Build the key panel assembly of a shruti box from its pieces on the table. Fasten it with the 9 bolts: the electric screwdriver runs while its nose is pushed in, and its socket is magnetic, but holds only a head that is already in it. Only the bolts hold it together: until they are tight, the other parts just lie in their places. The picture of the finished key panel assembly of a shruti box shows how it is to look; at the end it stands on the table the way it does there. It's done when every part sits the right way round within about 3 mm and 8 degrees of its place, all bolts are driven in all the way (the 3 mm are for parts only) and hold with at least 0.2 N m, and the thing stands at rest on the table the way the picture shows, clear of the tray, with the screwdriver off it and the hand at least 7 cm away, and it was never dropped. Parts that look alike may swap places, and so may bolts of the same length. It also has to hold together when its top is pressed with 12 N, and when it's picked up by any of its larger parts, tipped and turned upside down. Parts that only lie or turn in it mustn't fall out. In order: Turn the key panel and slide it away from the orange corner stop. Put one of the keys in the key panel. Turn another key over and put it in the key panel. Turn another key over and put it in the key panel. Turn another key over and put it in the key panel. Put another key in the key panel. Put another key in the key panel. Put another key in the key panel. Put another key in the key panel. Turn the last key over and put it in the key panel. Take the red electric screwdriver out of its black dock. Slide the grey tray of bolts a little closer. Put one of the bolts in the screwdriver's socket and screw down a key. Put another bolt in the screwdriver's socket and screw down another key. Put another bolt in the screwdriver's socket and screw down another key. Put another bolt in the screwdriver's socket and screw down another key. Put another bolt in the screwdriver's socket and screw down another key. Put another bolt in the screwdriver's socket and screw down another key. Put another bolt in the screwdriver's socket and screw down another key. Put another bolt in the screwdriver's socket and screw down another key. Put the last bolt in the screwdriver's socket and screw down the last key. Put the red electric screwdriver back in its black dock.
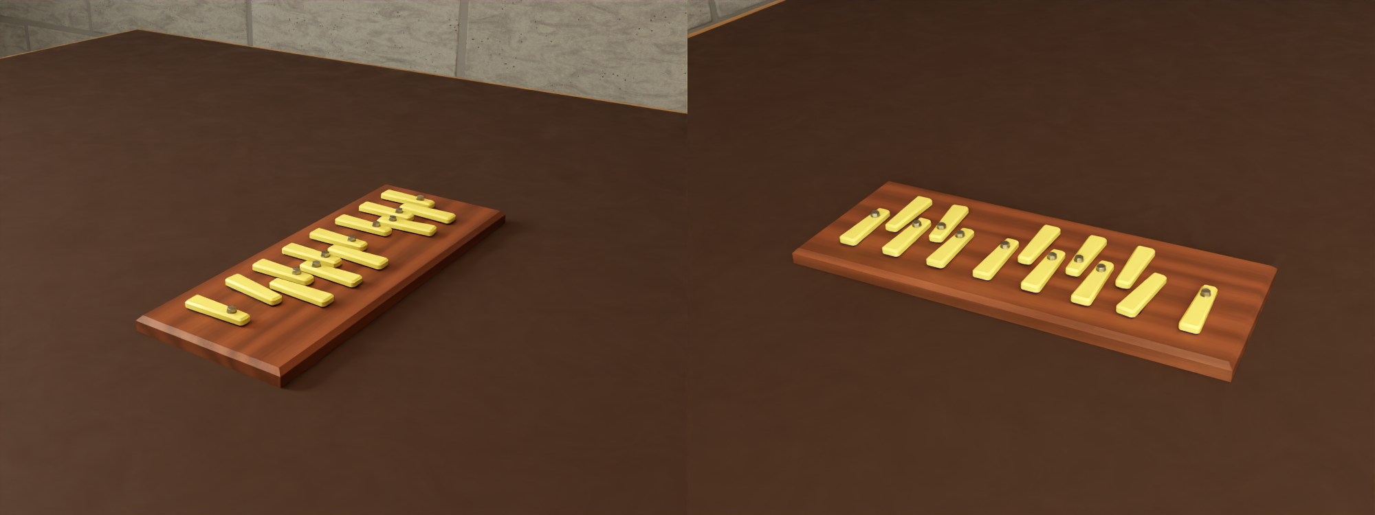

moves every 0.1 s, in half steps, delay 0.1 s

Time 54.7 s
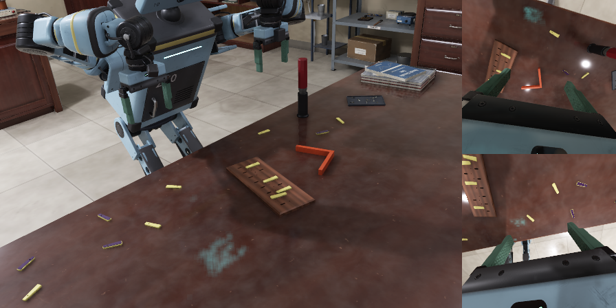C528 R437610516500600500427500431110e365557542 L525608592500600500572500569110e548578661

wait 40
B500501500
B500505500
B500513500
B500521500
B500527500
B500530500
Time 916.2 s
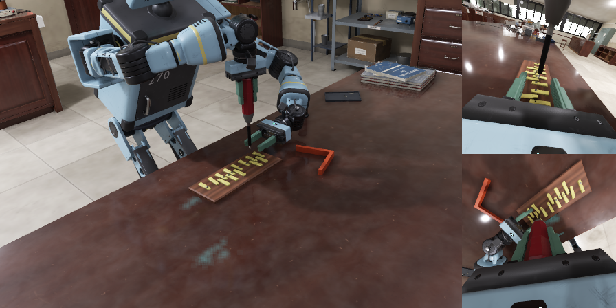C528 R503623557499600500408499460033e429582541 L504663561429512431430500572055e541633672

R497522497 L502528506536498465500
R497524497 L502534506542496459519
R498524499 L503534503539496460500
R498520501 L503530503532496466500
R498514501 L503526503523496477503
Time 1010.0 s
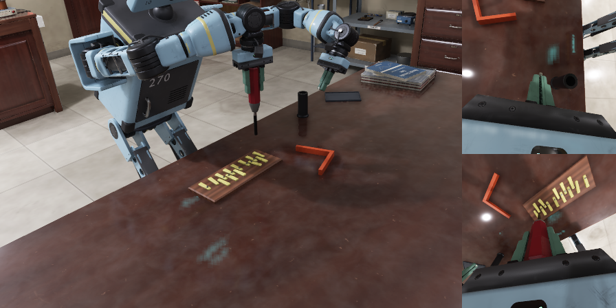C528 R508617563499600500408499460033e436580547 L571648636449580469448500585002e552593713

L428512429490526524500
L426522427491508526500e505528451
L429518426489492528500
L431518424489482528500
L432520419487478527500e497532482
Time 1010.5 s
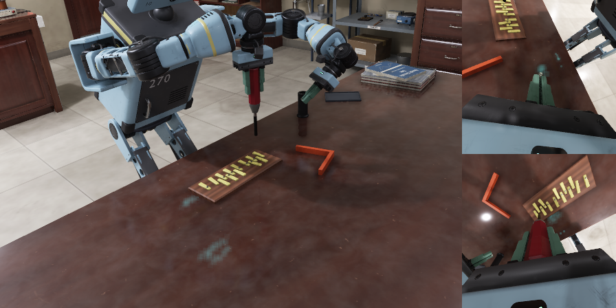C528 R508618563499600501408499460033e436581547 L551652616426562474467499594002e554599695

L432526421487478527500
L432524419487478527500
L432522421486478525500
L433518417484476525500e491548476
L435514416484476523500
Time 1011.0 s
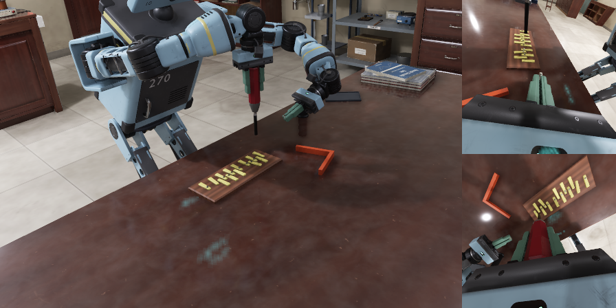C528 R508617563499600501408499460033e436581547 L532658594420538453449500586002e553611689

L436516418484478523500
L439514424481480522500
L446512432484482517500
L452506441489486513500e479540469
L460502453494490508500
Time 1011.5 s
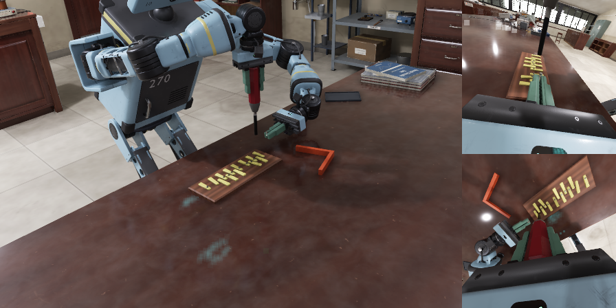C528 R508617563499600501408499460033e436581547 L515662573425514435434500576002e548626680

L467500466497494503500
R500498500 L480500481
L489498491
L495498497
hold
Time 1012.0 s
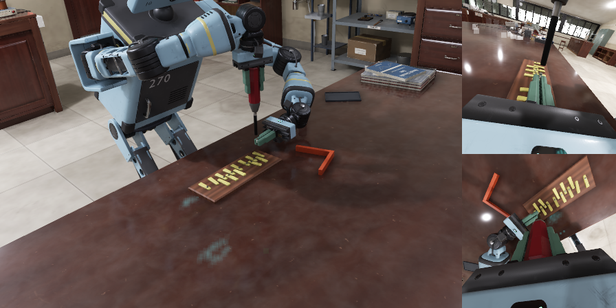C528 R508617563499600501408499460033e436581547 L508662565428509431431500572002e545630675

hold
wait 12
R500500500
R501504502e498494499
R501510502 Le499500498
R501514502e495492497
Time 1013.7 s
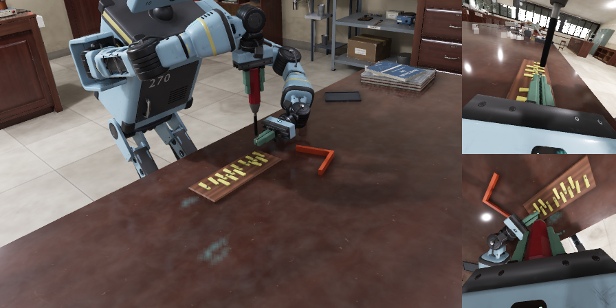C528 R508617563499600500408499460033e436580547 L507662565428509431431500572002e544630675

R498520501 Le504508501
R502506499e496492499
R498522501 L497508503
R500508500
R499516502
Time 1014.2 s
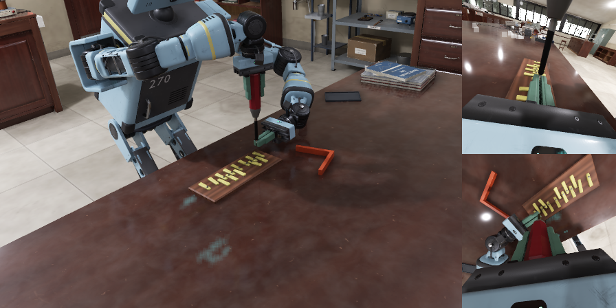C528 R509621563499600501408500460033e435580546 L507662565428509431431500572003e545630675

R500514500
R500508500 L500494500499500502508
R501502502
R500498500
R500496500 L500494500498500501500
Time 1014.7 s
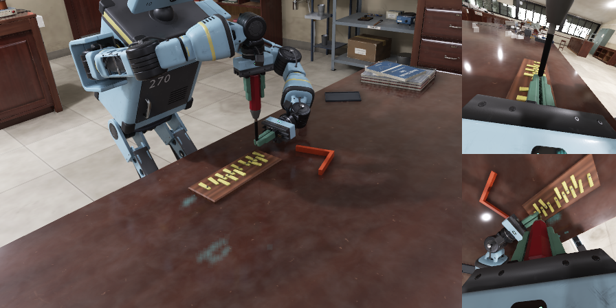C528 R509622564499600501408500460033e435581546 L507662565428509431431499572003e545630675

R500498500 L500496500
hold
hold
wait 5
L500500500498500501514
hold
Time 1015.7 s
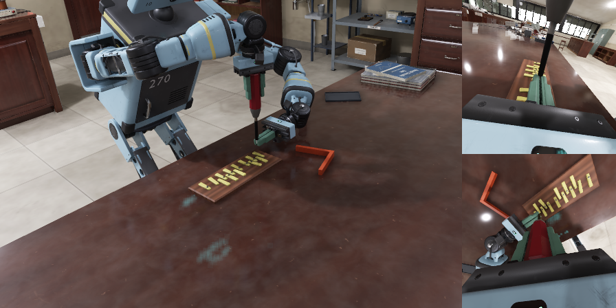C528 R509622563499600501408500460033e435581546 L507662565428509431431499572002e545630675

L500498500500500500511
L501502502500500500500
R501496502 L503502503500500500514
R501500504 L508506508
R504504507 L511508511503500497521
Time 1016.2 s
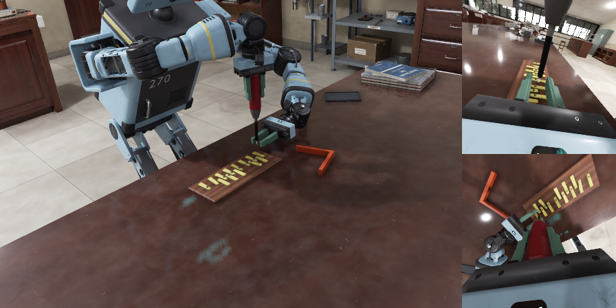C528 R509622564499600501408499460033e435581546 L508662565428508431431500573034e545631675

R505510509 L513514515509500489500
R505514511 L513520515519500480526
R505520511 L514528515531500469500
R504522507 L513532515540500458518e523396479
R501524504 L515532517540498458500
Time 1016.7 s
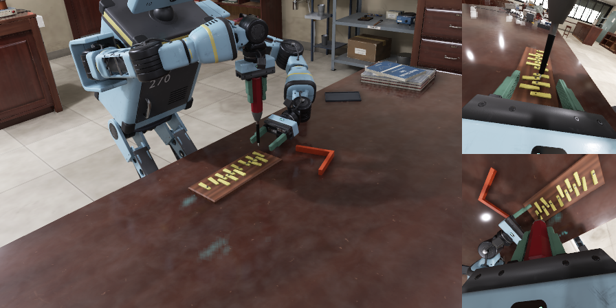C528 R510626566499600500408499460033e436583547 L511666568430528434431500572075e548622676

R499522502 L514530515535498463503
R499518502 L510530512526500474500
R500510500 L506522507514500484500
R500506500 L501520504508500492500
L499514502
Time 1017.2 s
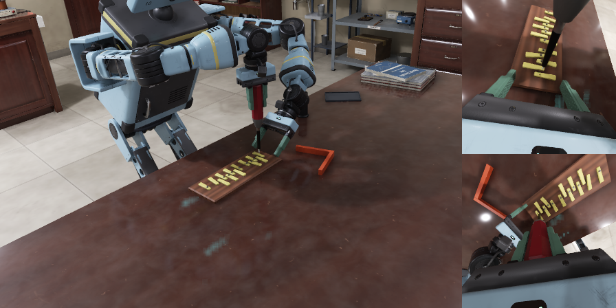C528 R510632567499600501408499460033e437586546 L514674572444563446430500572090e550602668

L500510500
hold
L499510502
hold
hold
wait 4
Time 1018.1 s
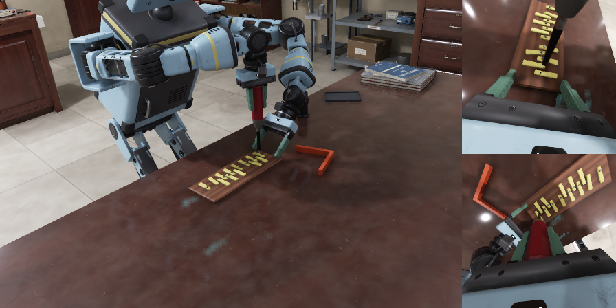C528 R510633567499600500408500460033e437586546 L514676572445564446430500572090e550602668

hold
hold
hold
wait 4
R502500499
R504502501
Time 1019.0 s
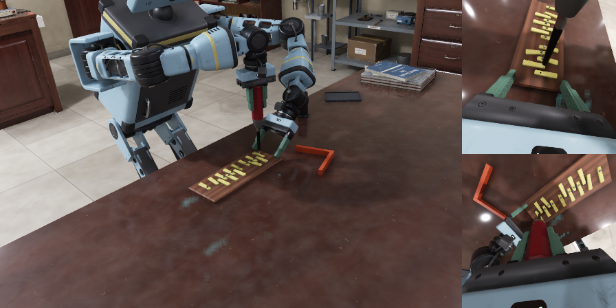C528 R510633567499600500408500460033e437586546 L514676572445564446430500572090e550602668

R507504502
R507504502
R507504502
R507504502
hold
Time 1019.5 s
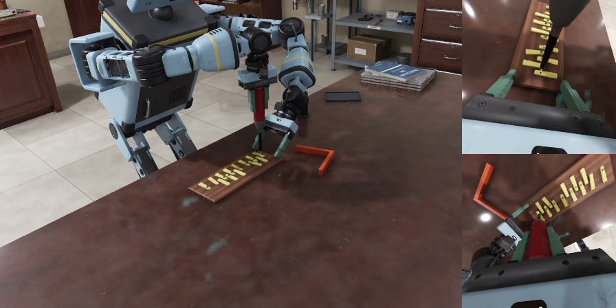C528 R511634567499600500408500460033e438587547 L514676572445564446430500572090e550602668

hold
R500498500
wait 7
R500500500
R498502501
R498504501
hold
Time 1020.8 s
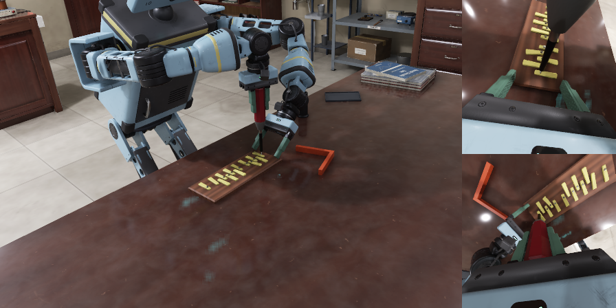C528 R512635568499600500408500460033e438587548 L514676572445564446430500572090e550602668

R500502500
R500502500
R500504500
hold
R500502500
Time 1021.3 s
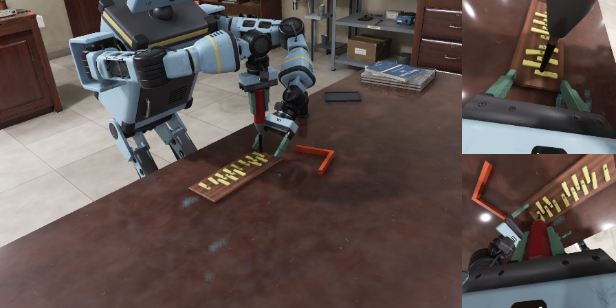C528 R511636568499600500408500460033e438588547 L514676572445564446430500572090e550602668

R500502500
R500502500
R500502500
R502502499
R500502500
